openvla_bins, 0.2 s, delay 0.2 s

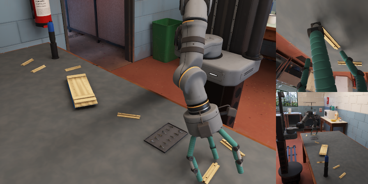R 245 234 775, 34 92 20, -71 11 70, 120. Base. Camera 612, 1 -87 -49

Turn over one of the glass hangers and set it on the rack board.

124 122 127 106 141 105 238 128 128 128
